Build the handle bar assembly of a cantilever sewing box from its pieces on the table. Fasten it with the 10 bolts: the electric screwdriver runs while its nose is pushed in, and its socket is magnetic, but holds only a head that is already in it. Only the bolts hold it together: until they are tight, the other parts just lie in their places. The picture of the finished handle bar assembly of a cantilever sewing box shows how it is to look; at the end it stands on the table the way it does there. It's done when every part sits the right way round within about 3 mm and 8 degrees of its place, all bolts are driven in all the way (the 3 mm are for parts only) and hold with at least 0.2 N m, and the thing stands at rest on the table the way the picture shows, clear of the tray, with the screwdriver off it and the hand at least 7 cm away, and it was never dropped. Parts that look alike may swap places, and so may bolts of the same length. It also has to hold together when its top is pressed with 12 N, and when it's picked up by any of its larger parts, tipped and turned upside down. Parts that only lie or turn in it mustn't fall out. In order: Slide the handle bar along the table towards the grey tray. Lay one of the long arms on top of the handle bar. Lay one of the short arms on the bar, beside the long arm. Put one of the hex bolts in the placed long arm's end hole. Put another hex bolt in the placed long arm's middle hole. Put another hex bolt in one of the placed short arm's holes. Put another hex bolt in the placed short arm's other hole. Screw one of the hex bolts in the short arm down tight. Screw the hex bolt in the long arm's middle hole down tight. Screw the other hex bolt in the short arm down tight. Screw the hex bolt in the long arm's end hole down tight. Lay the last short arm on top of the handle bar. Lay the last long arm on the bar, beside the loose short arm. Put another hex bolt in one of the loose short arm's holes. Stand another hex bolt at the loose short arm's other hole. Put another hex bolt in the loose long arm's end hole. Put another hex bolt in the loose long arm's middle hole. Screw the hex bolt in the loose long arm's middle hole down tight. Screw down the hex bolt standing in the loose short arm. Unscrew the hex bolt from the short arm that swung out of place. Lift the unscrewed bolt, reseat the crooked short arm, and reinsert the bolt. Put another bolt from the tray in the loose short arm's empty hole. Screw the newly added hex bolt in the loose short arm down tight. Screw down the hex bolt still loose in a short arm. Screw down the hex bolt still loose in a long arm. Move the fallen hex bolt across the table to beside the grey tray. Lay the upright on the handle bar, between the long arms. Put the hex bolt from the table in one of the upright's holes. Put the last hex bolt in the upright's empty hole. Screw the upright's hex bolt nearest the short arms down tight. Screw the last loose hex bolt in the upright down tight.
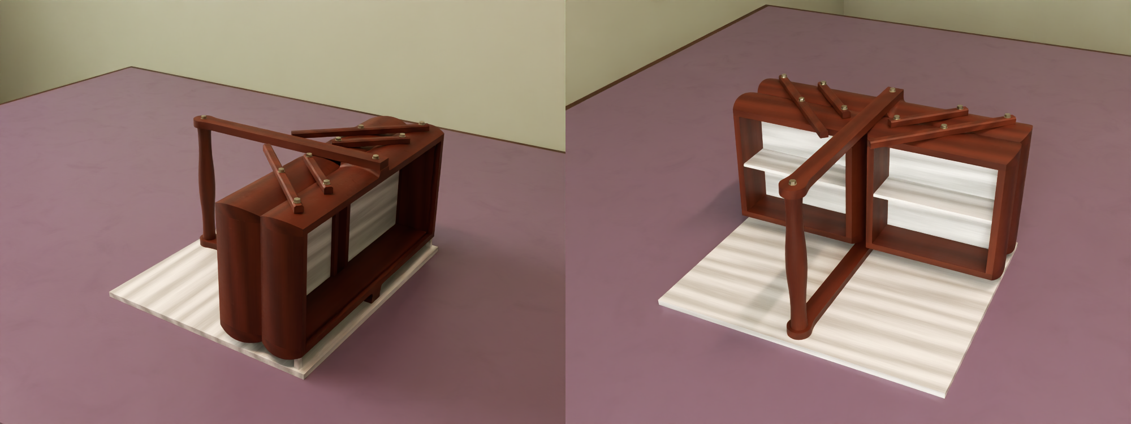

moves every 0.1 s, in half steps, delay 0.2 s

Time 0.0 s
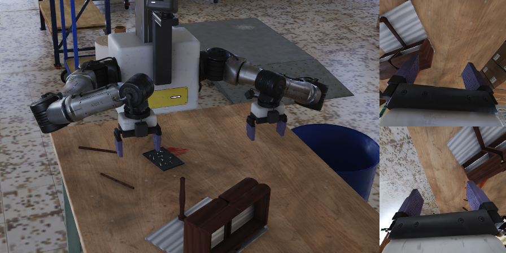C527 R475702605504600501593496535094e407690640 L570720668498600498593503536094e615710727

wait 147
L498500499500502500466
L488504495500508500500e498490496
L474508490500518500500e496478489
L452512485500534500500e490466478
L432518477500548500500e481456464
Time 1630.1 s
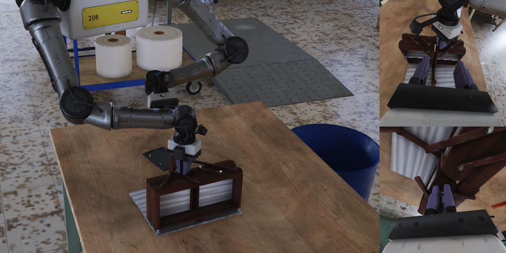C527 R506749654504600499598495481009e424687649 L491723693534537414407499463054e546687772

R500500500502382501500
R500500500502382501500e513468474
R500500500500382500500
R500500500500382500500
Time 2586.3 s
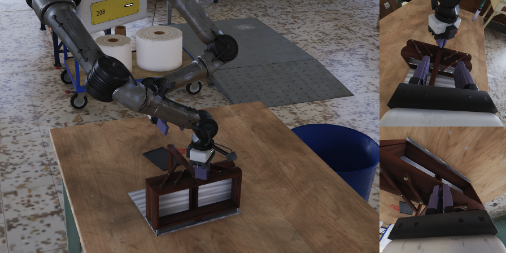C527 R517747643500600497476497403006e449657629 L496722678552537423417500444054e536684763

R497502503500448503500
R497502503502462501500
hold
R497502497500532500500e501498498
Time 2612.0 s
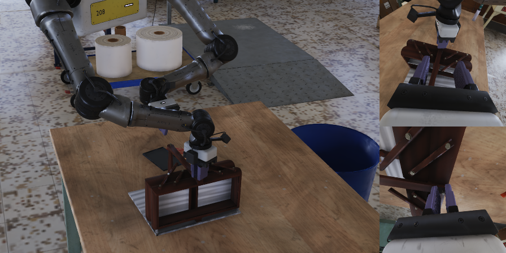C527 R518747643504600498592496461014e439675636 L495722678551537423417500444054e536684763

R500500500500384500500
R501498498500384500500
R500500500500384500500e512478489
R500500500500384500500
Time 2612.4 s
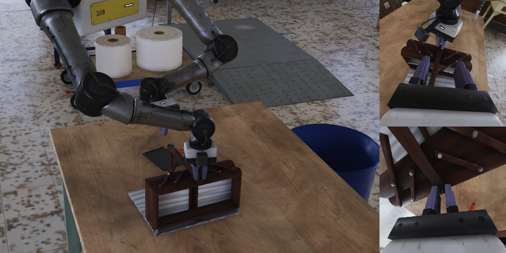C527 R519747645504600502589496546014e441670633 L495722678551537423417500444054e536684763

R500498500500384500500
R500500500500384500500e511480491
R500500500500384500500
R500500500500384500500
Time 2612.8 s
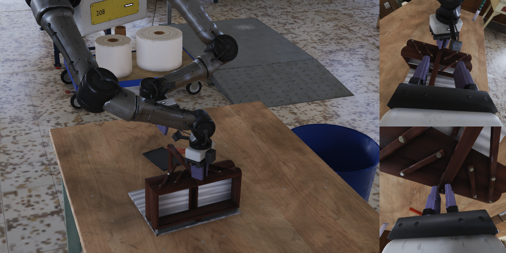C527 R518747646502600504522496597014e443666631 L495722678551537423417500444054e536684763

R500500500500384500500
R502500501500384500500e512480495
R500500500500384500500
R500498500500384500500
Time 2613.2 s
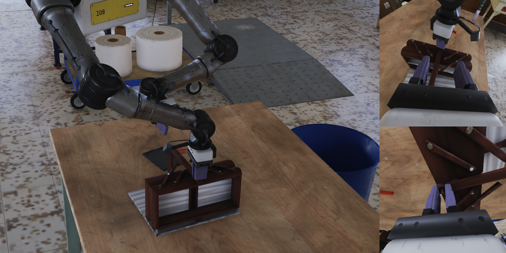C527 R517747647499600504440496580014e445662629 L495722678551537423417500444054e536684763

R500500500500384500500e510482495
R500500500500384500500
R500500500500384500500
R499500502500384500500
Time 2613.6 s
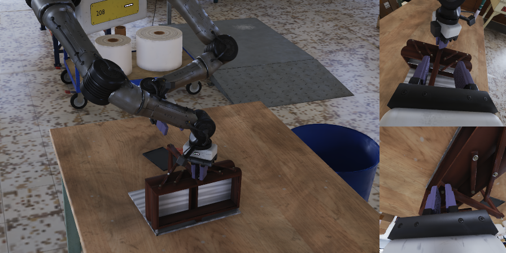C527 R515747646496600501400496505014e447659629 L495722678551537423417500444054e536684763

R499500502500384500500e510484498
R501500498500384500500
R501498498500384500500
R498500499500384500500e507488498
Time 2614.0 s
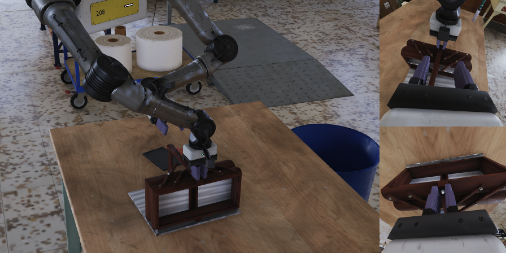C527 R515747644497600498432496427014e449656628 L496722678552537423417500444054e536684763

R500500500500384500500
R501500498500388500500
R502500501500424500500
R499500502500470500486
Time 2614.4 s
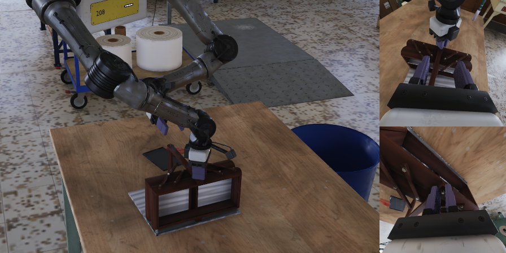C527 R516747643499600496501496400014e451654628 L495722678552537423417500444054e536684763

R500500500500494500500
hold
R500500500
hold
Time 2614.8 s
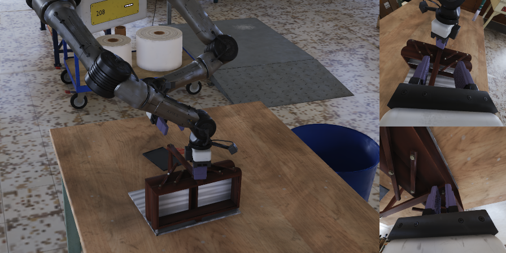C527 R516747643500600496514496401010e451654628 L495722678551537423417500444054e536684763

hold
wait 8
R500500500500526500500e501496498
R500500500500574500500
R500500500500608500500
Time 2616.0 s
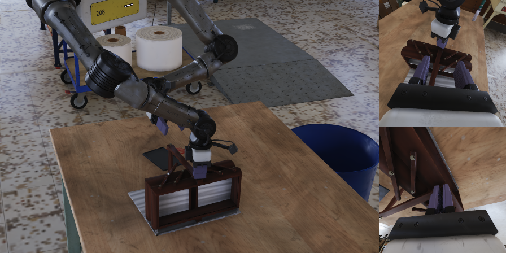C527 R516747643500600496512496401006e451654628 L495722678551537423417500444054e536684763

R499500502500618500500e492508501
R499500502500618500500
R499500502500618500500
R500500503501620498500e492510501
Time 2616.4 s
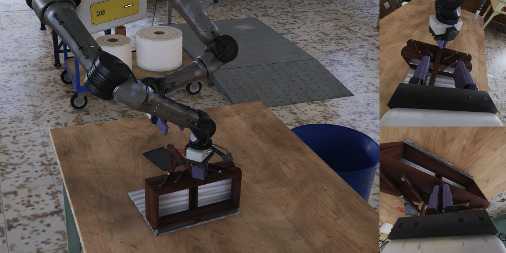C527 R515747644497600497430496429006e449656628 L496722678552537423417500444054e536684763

R500500503501620498500
R500500503503618500500
R500500503503618500500
R502500504500620500500e495512503
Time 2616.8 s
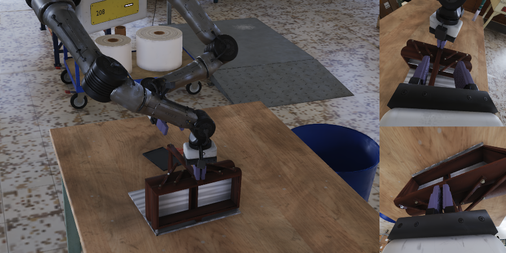C527 R515747645497600500400497499006e447659629 L495722678551537423417499444054e536684763

R502500504500620500500
R503500503501618498500
R503500503501618498500e490516505
R503500503501620498500
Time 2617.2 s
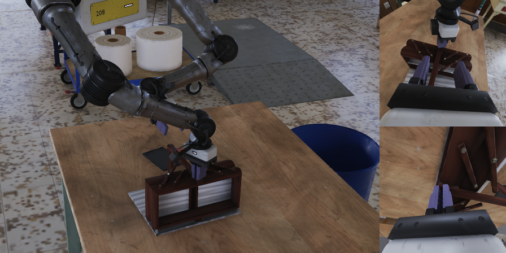C527 R516747646498600503437497578006e445662629 L495722678551537423417500444054e536684763

R503500503501620498500
R503500503501618498500e491516508
R504500501501618498500
R503500500500620500500
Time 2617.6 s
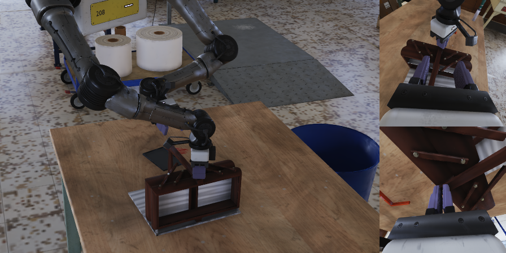C527 R518747646501600504521496598006e443666631 L495722678551538423417500444054e536684763

R503500500498620499500e491518508
R503500500498620499500
R503500500498618499500
R501500498498620499500
